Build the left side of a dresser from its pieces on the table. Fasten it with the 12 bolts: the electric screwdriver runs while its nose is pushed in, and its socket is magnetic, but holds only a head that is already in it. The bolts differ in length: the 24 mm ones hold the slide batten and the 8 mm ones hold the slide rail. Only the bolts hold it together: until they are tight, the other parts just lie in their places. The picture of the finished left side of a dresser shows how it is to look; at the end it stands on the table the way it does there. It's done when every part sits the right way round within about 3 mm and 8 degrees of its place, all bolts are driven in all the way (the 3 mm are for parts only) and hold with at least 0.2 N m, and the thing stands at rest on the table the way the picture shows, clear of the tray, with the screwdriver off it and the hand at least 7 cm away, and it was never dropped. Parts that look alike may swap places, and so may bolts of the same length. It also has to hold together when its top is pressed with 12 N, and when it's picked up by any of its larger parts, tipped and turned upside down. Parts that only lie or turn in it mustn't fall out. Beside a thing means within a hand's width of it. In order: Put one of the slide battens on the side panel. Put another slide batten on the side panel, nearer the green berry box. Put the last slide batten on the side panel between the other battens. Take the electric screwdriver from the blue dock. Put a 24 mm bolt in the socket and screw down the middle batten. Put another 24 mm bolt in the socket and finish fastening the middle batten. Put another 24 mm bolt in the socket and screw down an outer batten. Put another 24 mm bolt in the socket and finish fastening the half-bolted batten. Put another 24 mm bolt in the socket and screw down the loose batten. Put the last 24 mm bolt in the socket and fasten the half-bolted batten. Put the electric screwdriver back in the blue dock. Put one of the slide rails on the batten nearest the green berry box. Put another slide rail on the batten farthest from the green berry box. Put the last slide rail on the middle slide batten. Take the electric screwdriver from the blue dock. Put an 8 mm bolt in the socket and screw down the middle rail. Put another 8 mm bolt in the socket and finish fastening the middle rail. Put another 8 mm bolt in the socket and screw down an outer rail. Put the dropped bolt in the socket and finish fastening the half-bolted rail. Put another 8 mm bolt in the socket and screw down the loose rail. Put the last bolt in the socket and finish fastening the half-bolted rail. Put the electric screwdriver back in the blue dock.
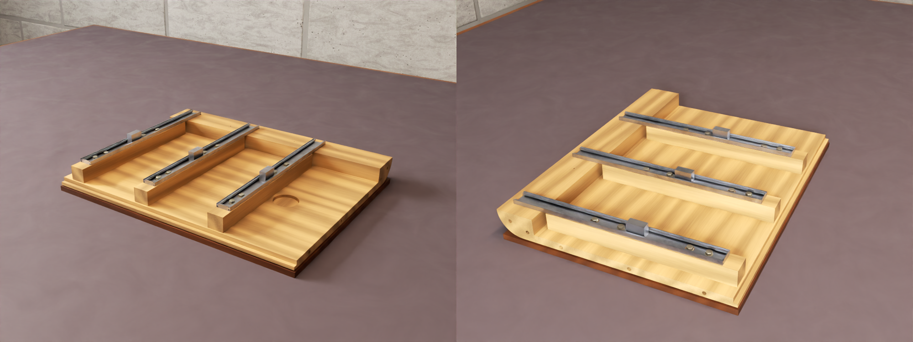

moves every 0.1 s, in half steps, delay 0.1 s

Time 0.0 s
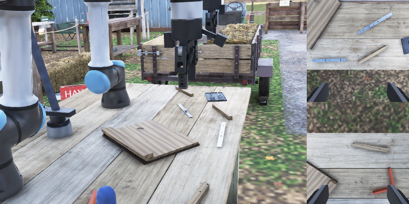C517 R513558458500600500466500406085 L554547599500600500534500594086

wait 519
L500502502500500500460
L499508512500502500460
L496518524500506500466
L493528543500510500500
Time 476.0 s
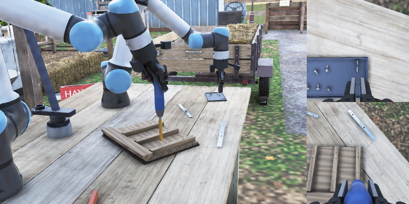C517 R498575519535591523556499417032 L578621667500600500495500400006

L510524501500498500500
L510532499500496500500
L508532499
L506522500
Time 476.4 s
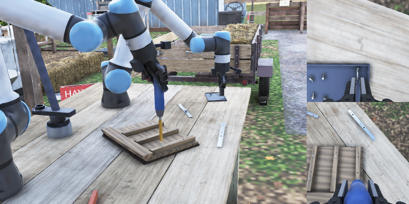C517 R498575519535591523556499417032 L580627667500600500497500400006

L502512500
L500508500
L500506500
L500506500
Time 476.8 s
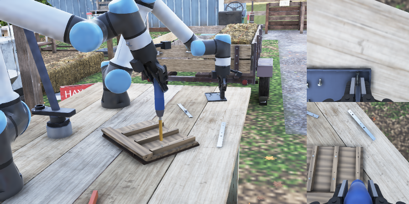C517 R498575519535591523556499417032 L580630667500600500497500400006

L500506500
L500506500
L500506500
L502504500
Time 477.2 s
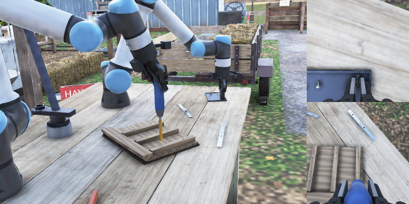C517 R498575519535591523556499417032 L580631667500600500497500400006

L504502500
L504502500500502500500
L504502500
L504502500
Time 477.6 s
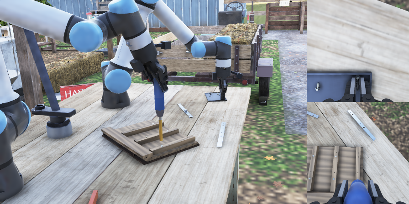C517 R498575519535591523556499417032 L581631667500600500496500400006

hold
L502502500
L502502500500500500495
hold
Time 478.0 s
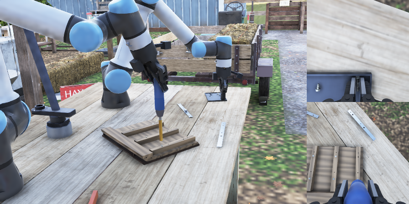C517 R498575519535591523556499417032 L581631667500600500496500400006

hold
hold
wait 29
R500496504502500500500
R505490514504500498500 L502498502
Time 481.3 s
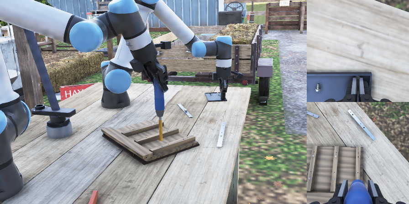C517 R498575519535591523556499417032 L581631667499600500496500400002

R510484527508500497500 L498490500500502498500
R515476545514500495500 L494474496498506498500
R518466563520500493500 L487462489494514496500
R520460581523500490500 L475456480489526493500
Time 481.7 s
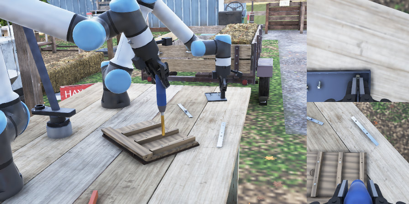C517 R500572525537588528556503417032 L581629667500600499494499400002

R523460593527500490500 L464454470483538489500
R525466597529500490500 L455458465477550486500
R527474600531500490500 L449466461475558484500
R527486602531500490500 L447474462475558484500
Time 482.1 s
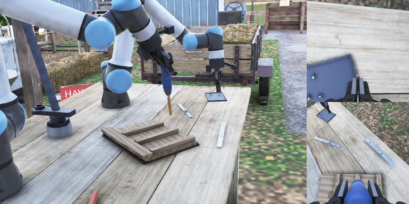C517 R506564544543579544556514419032 L573619661507599487466490406002

R527498604531500490500 L445480458473560484500
R527508600529500488500 L445486458473560484500
R527518598529498488500 L445488456473562484500
R527526596531498488500 L443488456473562486500
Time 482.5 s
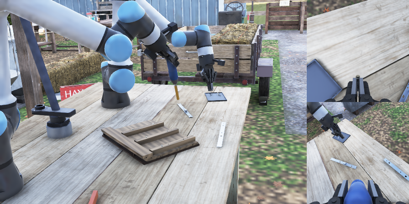C517 R512563566549564559558527423032 L561614652509593465428482433002

R525532593529500490500 L441490458473562486500
R522538585525500490500 L441492460471562484500
R517536573522498492500 L443494462473560484500
R514538559518498495500 L441498462473562484500
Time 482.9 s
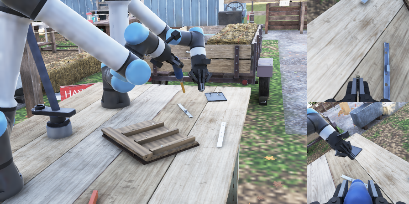C517 R518570586553548570560537429032 L549612643499584445404484477002

R511530543512500495500 L441502464475560486500
R508520524 L452508469477550490500
R505512512 L462510475481540491500
L475510482488528495500
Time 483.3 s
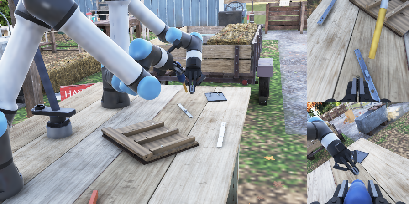C517 R521576596554541574561541433032 L537613635483574435402495520002

R500502500 L487508489494516496500
L496504496
L498500498
hold
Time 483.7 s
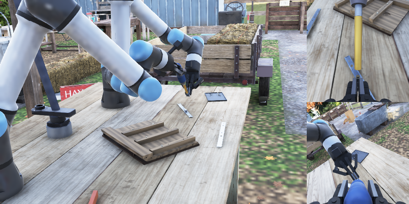C517 R521577597554541574562541433032 L533614633476571433406500533002

L500500500
hold
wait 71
R500500504
R500504506
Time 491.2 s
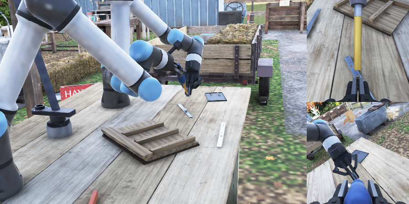C517 R521577596554541574562541433032 L533614633476571433406500533002

R503506508
R503506508
R503506508
R502506506
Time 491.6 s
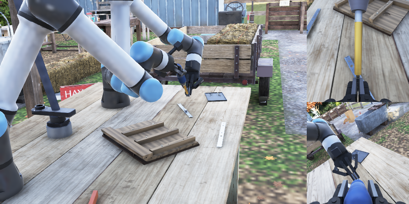C517 R521579598554541574562541433032 L533614633476571433406500533002

R502506504
R502506504
R502506506
hold
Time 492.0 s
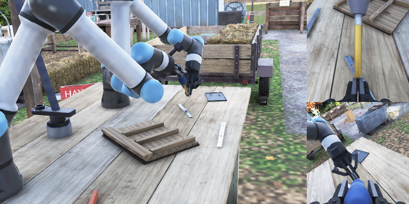C517 R522580599554540574562541433032 L533614633477571434406500533002

R500504506
R500506506
R502506506
R502506506
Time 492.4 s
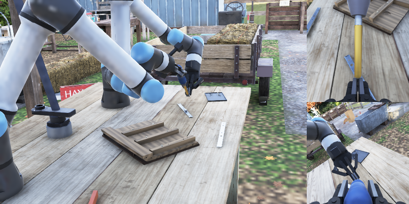C517 R522580599554540574562541433032 L533614633477571434406500533002

hold
R500506504
hold
R500504502
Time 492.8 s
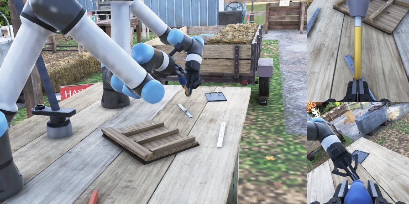C517 R522580600554540574562541433031 L533614633476571434406500534000

R500502500 L500496498
R498500498
R498498496
R498498496
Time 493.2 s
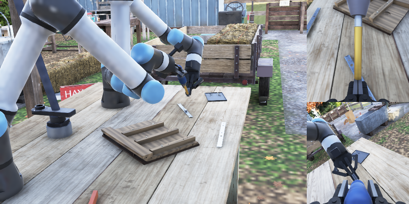C517 R522580599554540574562541433031 L533614633476571434406500533000

hold
hold
hold
R500498500
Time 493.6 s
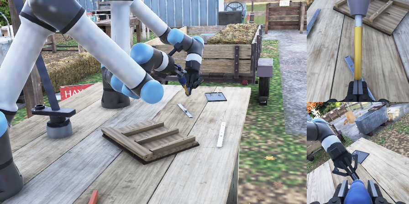C517 R522580599554540574562541433031 L533614633476571433406500533000

hold
hold
hold
hold
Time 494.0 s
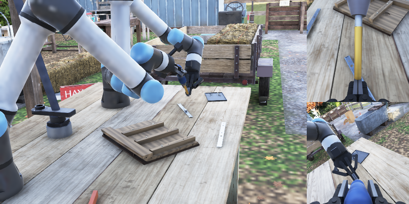C517 R522579599554540574562541433031 L533614633476571433406500533000

hold
hold
hold
hold
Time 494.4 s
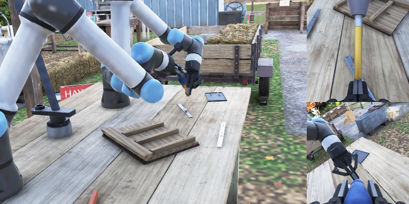C517 R522579599554540574562541433031 L533614633477571433406500533000

hold
hold
hold
hold
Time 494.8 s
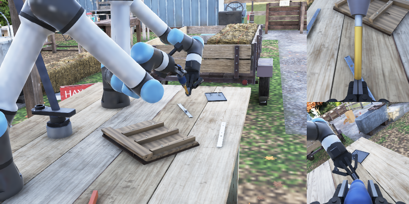C517 R522579599554540574562541433031 L533614633476571433406500533000

hold
hold
hold
hold
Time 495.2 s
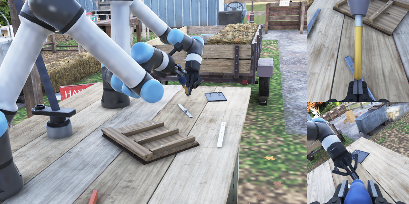C517 R522579599554540574562541433031 L533614633477571433406500533000

hold
hold
hold
hold
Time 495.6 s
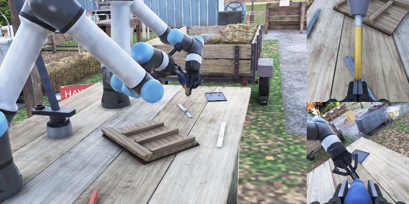C517 R522579599554540574562541433031 L533614633476571433406500533000

hold
hold
hold
hold
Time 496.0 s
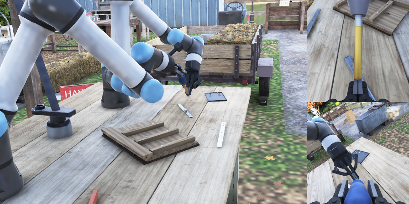C517 R522579599554540574562541433031 L533614633476571433406500533000

hold
hold
hold
hold
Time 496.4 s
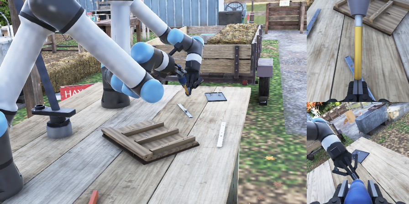C517 R522579599554540574562541433031 L533614633476571433406500533000

hold
hold
hold
hold
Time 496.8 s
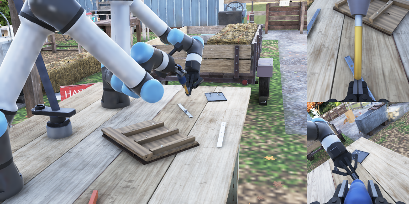C517 R522579599554540574562541433031 L533614633476571433406500533000

hold
hold
hold
hold
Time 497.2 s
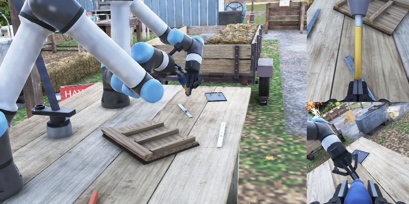C517 R522579599554540574562541433031 L533614633477571433406500533000

hold
hold
hold
hold
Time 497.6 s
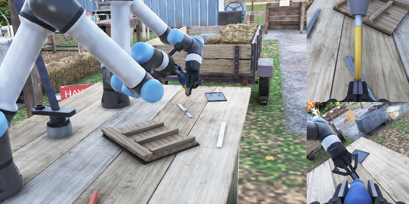C517 R522579599554540574562541433031 L533614633476571433406500533000

hold
hold
hold
hold
